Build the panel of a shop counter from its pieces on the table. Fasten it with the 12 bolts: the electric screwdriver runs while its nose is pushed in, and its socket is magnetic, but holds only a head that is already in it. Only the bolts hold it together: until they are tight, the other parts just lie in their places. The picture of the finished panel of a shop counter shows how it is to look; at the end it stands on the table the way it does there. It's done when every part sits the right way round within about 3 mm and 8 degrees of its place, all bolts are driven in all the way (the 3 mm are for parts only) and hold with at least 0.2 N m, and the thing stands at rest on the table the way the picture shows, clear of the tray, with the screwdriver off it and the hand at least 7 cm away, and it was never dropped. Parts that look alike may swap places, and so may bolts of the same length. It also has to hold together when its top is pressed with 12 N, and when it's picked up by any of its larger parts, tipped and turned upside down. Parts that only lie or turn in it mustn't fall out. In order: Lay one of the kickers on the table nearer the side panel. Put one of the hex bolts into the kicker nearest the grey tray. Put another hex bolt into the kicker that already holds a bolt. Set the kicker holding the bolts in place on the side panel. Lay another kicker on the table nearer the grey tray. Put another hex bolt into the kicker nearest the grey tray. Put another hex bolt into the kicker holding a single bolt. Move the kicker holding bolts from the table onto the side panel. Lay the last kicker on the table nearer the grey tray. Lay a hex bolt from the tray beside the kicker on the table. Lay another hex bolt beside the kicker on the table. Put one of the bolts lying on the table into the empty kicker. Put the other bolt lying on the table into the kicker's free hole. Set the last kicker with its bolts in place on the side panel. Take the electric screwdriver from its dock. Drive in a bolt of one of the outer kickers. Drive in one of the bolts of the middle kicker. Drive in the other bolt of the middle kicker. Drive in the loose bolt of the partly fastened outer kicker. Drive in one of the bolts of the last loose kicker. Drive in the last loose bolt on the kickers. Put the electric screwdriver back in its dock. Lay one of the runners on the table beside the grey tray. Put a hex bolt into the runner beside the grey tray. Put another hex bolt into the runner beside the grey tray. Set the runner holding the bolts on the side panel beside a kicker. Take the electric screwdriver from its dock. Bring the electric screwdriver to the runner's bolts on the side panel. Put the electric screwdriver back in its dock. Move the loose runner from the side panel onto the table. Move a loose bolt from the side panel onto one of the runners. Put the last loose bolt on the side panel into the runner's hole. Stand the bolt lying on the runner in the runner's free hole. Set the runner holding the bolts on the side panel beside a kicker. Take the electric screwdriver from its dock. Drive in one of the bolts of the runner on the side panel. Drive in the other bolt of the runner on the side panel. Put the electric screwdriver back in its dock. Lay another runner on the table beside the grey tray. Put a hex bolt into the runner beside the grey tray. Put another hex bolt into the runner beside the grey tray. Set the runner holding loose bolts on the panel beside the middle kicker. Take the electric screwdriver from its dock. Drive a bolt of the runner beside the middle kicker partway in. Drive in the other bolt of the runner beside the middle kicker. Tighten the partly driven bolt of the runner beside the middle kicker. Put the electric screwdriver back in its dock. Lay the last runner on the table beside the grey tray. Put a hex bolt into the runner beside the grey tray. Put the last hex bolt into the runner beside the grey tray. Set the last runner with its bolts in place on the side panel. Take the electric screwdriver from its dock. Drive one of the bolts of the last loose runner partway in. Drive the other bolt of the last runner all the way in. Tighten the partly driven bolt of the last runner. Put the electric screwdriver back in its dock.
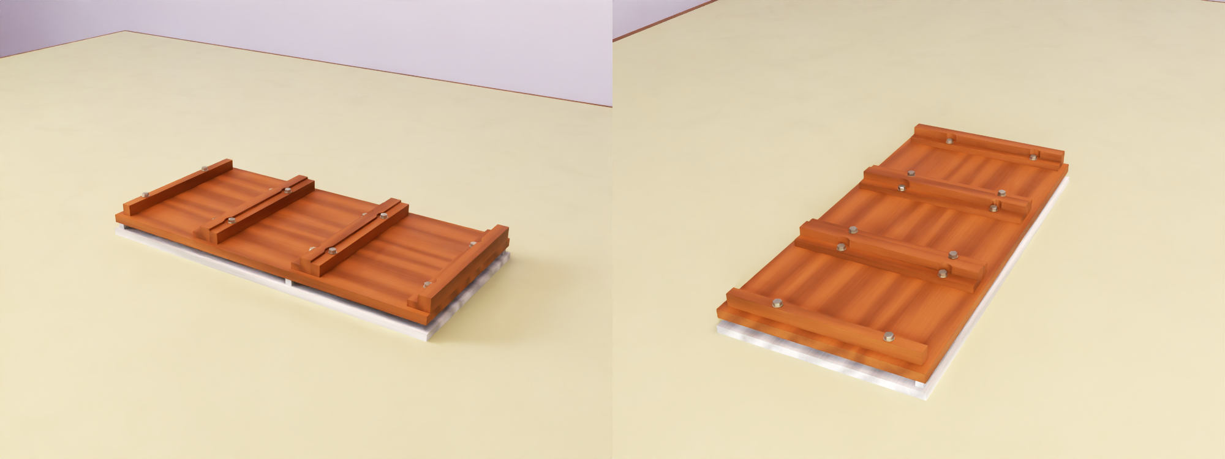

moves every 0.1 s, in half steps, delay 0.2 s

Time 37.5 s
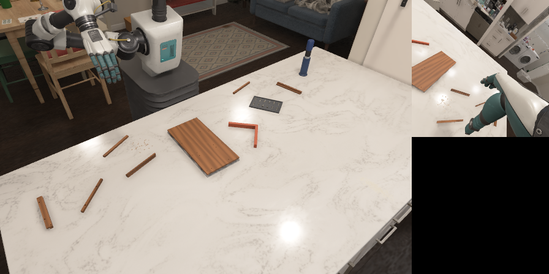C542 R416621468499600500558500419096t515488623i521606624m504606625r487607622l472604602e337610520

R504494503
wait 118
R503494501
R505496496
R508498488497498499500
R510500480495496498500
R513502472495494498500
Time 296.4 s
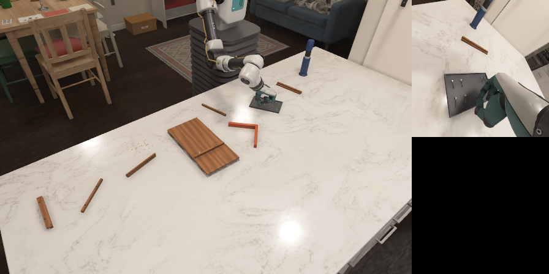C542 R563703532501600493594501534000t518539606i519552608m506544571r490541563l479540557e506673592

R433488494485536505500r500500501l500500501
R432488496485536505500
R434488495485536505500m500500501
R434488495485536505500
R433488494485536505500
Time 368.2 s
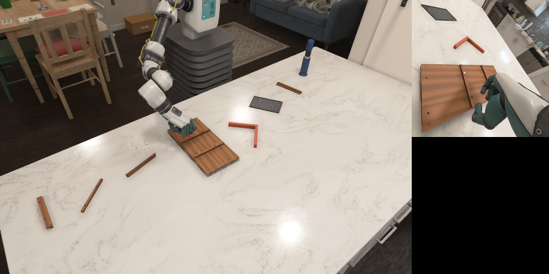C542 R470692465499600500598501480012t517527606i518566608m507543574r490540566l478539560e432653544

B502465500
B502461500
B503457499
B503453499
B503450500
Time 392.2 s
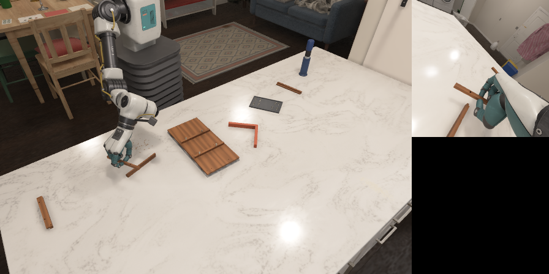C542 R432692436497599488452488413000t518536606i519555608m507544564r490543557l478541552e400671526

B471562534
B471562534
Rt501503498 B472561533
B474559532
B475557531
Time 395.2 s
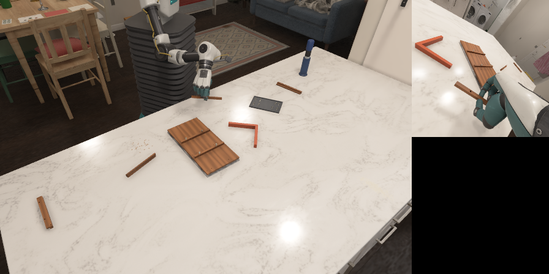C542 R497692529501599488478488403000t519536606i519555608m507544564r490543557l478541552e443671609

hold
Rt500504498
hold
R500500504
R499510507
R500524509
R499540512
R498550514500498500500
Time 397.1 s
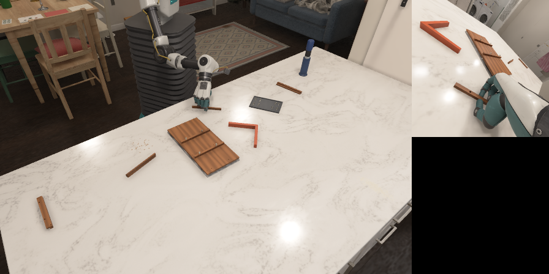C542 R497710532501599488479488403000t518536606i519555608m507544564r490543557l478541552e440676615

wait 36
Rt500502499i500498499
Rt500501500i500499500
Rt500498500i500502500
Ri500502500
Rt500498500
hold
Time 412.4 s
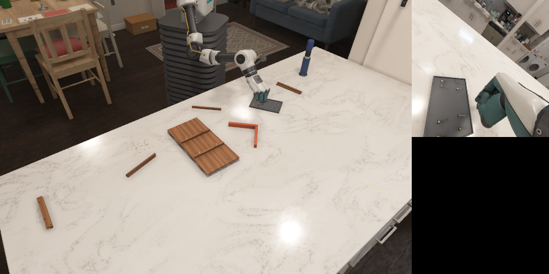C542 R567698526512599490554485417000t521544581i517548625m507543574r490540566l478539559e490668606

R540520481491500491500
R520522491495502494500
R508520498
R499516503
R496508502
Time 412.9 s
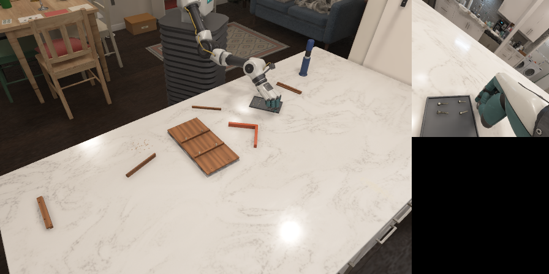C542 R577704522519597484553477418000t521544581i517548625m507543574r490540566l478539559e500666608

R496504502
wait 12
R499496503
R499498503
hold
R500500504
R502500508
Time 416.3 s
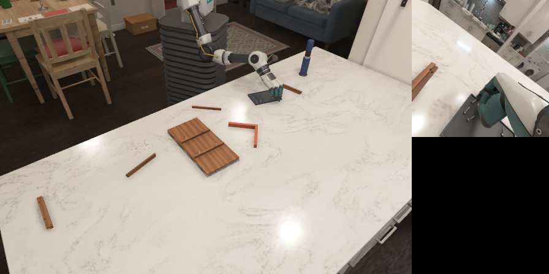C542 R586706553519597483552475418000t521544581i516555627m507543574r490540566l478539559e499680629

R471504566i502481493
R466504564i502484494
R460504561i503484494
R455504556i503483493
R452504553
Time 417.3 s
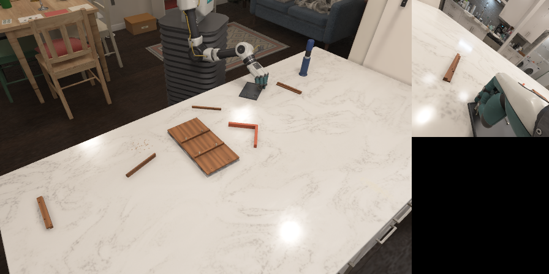C542 R570706578520597483552475418000t521544581i519546624m507543574r490540566l478539559e480689648

R434504524
R431502517
R429502513
R433504507t500501500
R438504505i501496498
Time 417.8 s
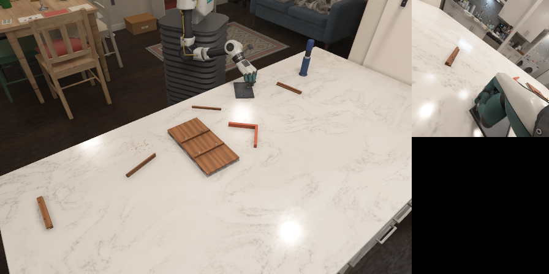C542 R555706584520597484552476418000t521543581i518542622m507543574r490540566l478539559e464689650

R450502501i500497498
R463502502i500498499
R477502502i500497499
R486502502i500499499
Ri500499499
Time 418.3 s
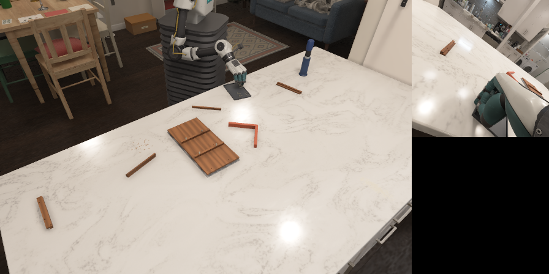C542 R544706584520597484552476418000t521544581i519540622m507543574r490540566l478539559e452687646

Ri499499500
Ri499501501
hold
Ri499502501
Ri498503501
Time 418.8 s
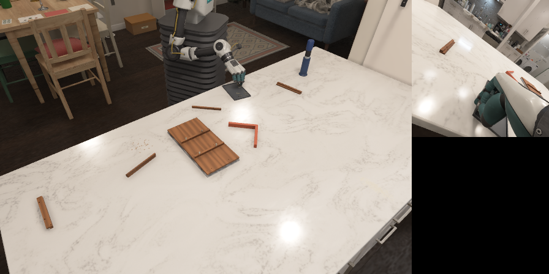C542 R543706585520597484552476418000t521544580i518542622m507543574r490540566l478539559e451687646

Ri498503501
Ri498504501
hold
Ri498504501
hold
R499500498i498505502
R500494500499500503500i497506502
R504484505
R507470506i497508502
R506460504i497506502
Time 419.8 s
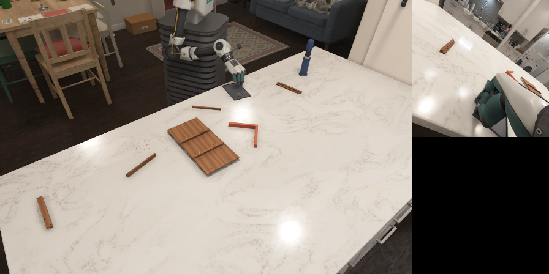C542 R543706585519597484553477418000t521544580i518546624m507543574r490540566l478539559e452687646

R504458503i499501500
R501464502i500498500
R501474502
hold
R501494502
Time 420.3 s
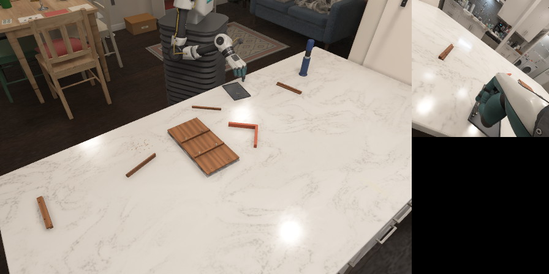C542 R544698585518597484553476418000t521544580i517550625m507543574r490540566l478539559e455687644

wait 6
Rt500500502i500504501
Rt499498517i499513503
Rt497481538i497534504
Rt494458541i497547502
Rt495448524i499545497l501500500
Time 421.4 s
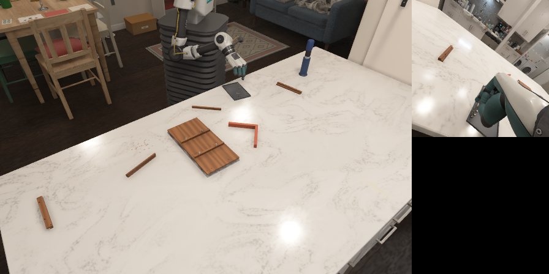C542 R544697585518597484553477418000t521544591i517553626m507543574r490540566l478539559e455687644

Ri500527496
Ri500516496
Rt500494498i500509497
Rt500497499
hold
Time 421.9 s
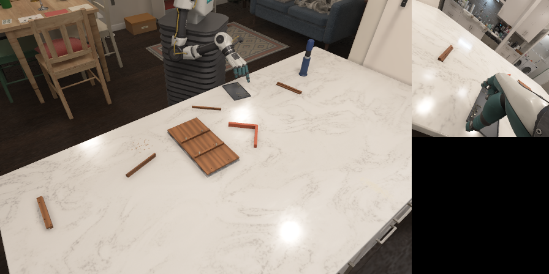C542 R544697585518597484553476418067t515490624i515602625m507543574r490540566l479539559e455687644

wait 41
Rt500502501i500499501
R505496497501500502500t500516501i500488501
R515498491502500504500t500517499
R535500475503500505500t500513497i500489495
R556504463506500508500t500508492i500491488
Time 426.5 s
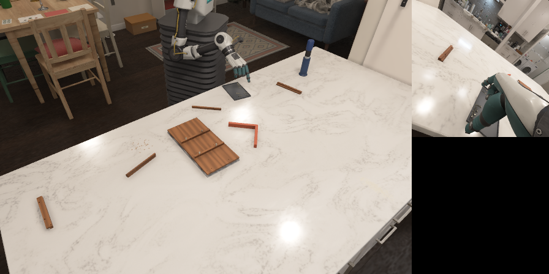C542 R545697584517597485553478418051t515501624i515592626m507543574r490540566l479539559e457687643

R573506448510498511500t501511485i501489483
R584508439510500513500t501511486i501490487
R590508432510500513500t501511490i501490493
R594506432510500513500t500510496i501490498
R589504436510500513500t501512499i502488500
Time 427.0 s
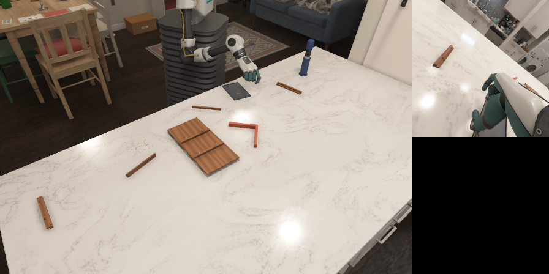C542 R560699573509599491555487417028t516516608i516576608m507543574r490540566l479539559e481685633

R580506445510500511500i502488500
R563504460506500508500i501495500
R543502473504500505500t500503500i500495500
R522500485t500505500
R508498494500500500500t500499499i500496499
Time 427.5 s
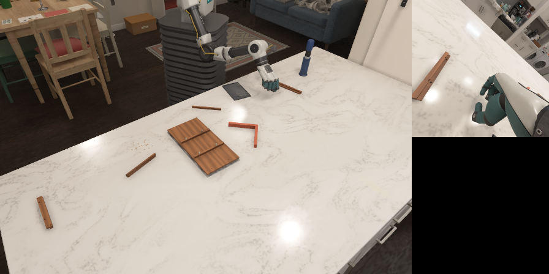C542 R579701560500600500555500417008t518530606i518562608m507543574r490540566l479539559e504675625

Rt501507496i502489495m500500498r500500498l500500498
Rt502514492i504483490m500500497r500500497
Rt502516492i503485491m500500497r500500497l501500497
Rt499494504i498509505m500500499r500500499l501500500
Rt499497502m500500502r500500502l500500502
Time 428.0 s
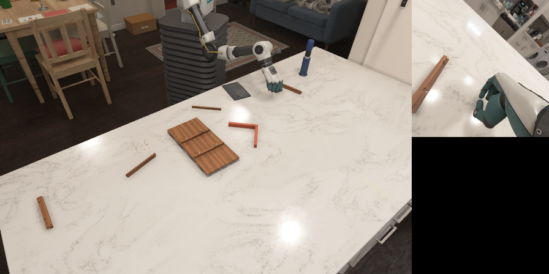C542 R581702558499600500555501417000t518538603i520550603m507543572r490540564l479539557e506674625

Rt499497502l500500502
Rt500500501l500500502
Rt500500501m499500501r500500501 B495498500
B486494500
B475489500
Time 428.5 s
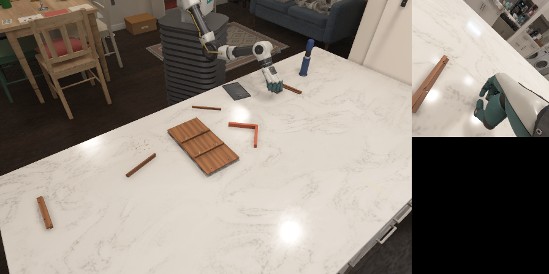C542 R581702558499600500555501417000t517536606i518559608m507543574r490540566l479539559e505674625

B466484500
B457480500
B452478501
B449478501
B448477500
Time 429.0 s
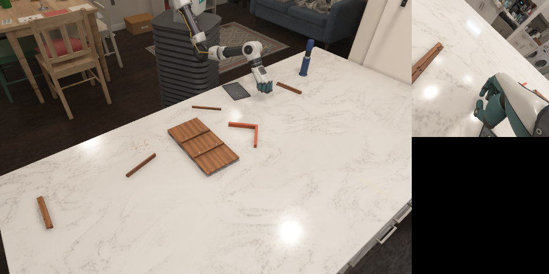C542 R563702558499600500555501417000t517535606i518559608m506543574r490540566l479539559e484675624

B451478500
B455479500
R501498502 B462483500
B471487500
B481492500
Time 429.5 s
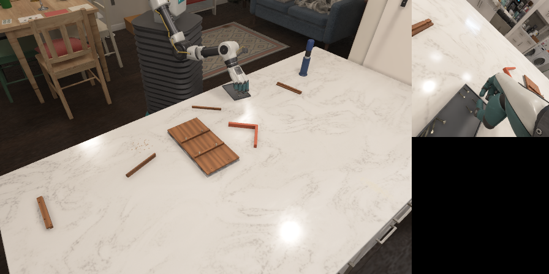C542 R535702558499600500556501417000t517535606i518559608m506543574r490540566l479539559e458674625

hold
hold
hold
hold
hold
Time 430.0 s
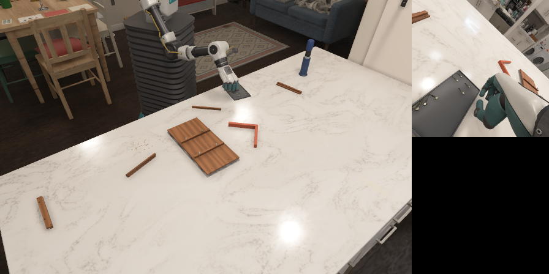C542 R528702558499600500556501417000t517535606i518559608m506543574r490540566l479539559e453674625

hold
hold
hold
hold
hold
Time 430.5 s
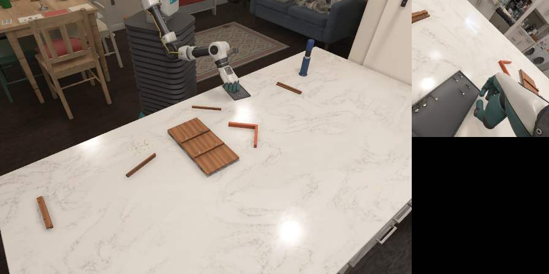C542 R528702558499600500556501417000t517535606i518559608m506543574r490540566l479539559e453675625

hold
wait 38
R502498504
R505500506499504498500
R514504511497508499500
R525508515495512498500
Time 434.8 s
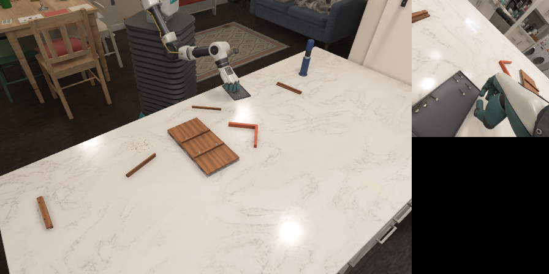C542 R529702558499600500555500416000t517535606i518559608m506543574r490540566l479539559e453675625

R533510520495514498500
R533512524494514496500
R530512521494514496500
R519516518496510497500
R512514512497508499500
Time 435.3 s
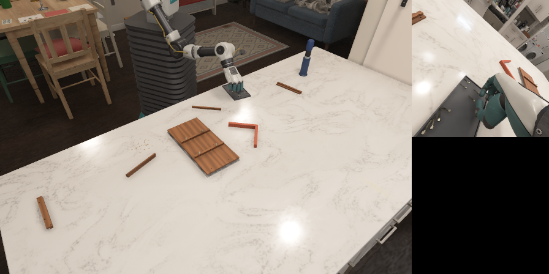C542 R536706563501600496545496411000t517535606i518559608m506543574r490540566l479539559e459674632

R503512507
R500508504
R498504501
hold
R498498501
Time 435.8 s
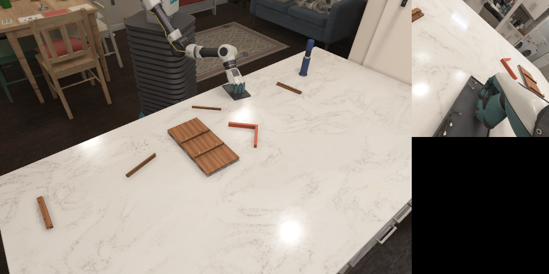C542 R538709564502600495542495409000t517535606i518559608m506543574r490540566l479539559e461674634

hold
Rt500504500i501495500
hold
Ri501495500
Rt500503500i500496499
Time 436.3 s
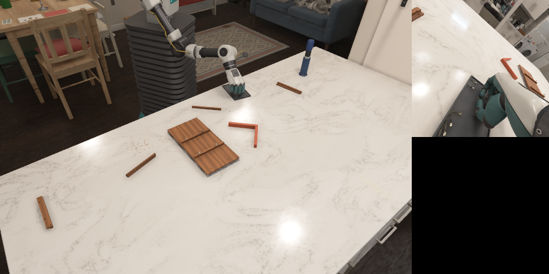C542 R538709564502600495542495409000t518538606i519555608m506543574r490540566l479539559e461674634

hold
Rt500503500i500498500
Rt500500499i500498499
Rt501501498i501497498m500500497r500500497l500500498
hold
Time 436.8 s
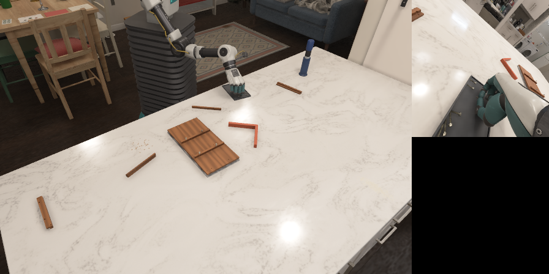C542 R538709564502600495542495409000t517540606i519553608m506543574r490540566l479539559e461674634

Rt500503499i500497499m500500497r500500497l501500497
Ri500497499m500500497r500500497
Rm500500497r500500497l501501498
Rm500500497l500501498
Rm500501498r500501498
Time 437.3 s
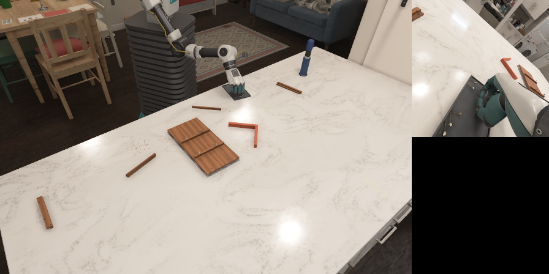C542 R538709564502600495542495409000t518540606i519552608m506543569r490540561l479539556e461674634

Rm500501498l500501498
hold
Rr499501499
R499496503t500502500
R499494503t500501500i500498499m500500501r500500501l500499501
R496486502m500500502l500499502
R496478500500498500500m500500503r500500502
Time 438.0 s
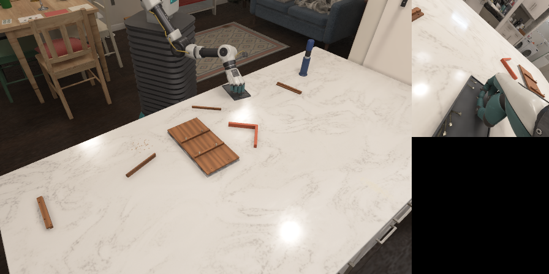C542 R538709564502600495542495409000t518540606i519552608m506544566r490541559l479541554e461674634

R490470493496492502500r500500502l500500502
R484470485495486504500m500500502r500500502
R476474478493480510500i500499499m500500502
R470480468491472513500t500500499r500500501l501500501
R467484462489468514500m500500502
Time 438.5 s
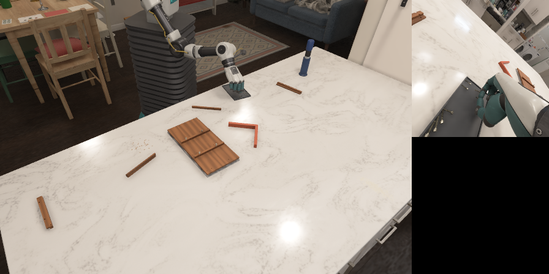C542 R534703560498600492552494415000t518540606i519553608m506544570r490541562l478540556e459674631

R461488459487464515500r500499501
R462488460487464515500t500500501
R461490463487464515500l500499501
R461486463487464515500
R462486465487464515500t500501500
